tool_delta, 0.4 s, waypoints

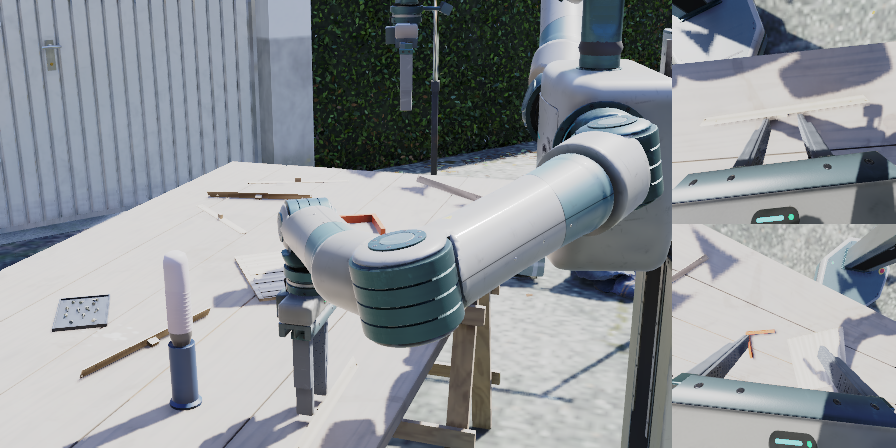R 150 289 1879, 0 100 0, -9 0 -100, 128. L -44 595 1104, 0 100 0, -30 0 -96, 50. Base. Camera 618, 0 29 96, 100 2 0

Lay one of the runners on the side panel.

R500500500 L537499501500500500500 B500500500
